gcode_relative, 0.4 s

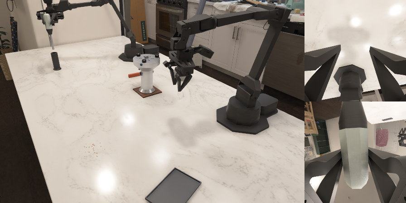R 580 -521 287, 42 88 -22, -90 43 0, 34. L 335 373 192, 0 -4 -100, -31 -95 4, 51. Camera 831 974 565, -47 -73 -49, -84 54 0

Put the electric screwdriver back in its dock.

T1 G91 G1 X0.7 Y-0.3 Z-0.9 A0.0 B0.0 C0.0 S29.4
T2 G91 G1 X-6.5 Y19.4 Z-2.8 A2.3 B0.2 C3.4 S50.9
